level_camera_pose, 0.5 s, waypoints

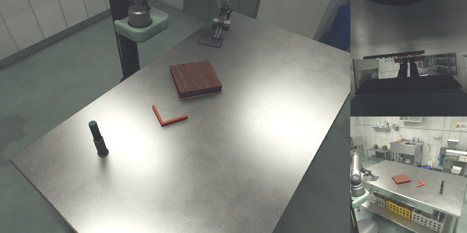R 272 905 1482, -33 42 -85, 93 -1 -37, 6. Base. Camera 933, 0 75 66, 100 0 0
R568726621467542415593499463006 B500500500

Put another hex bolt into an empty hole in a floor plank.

R551720590484583446585484450006
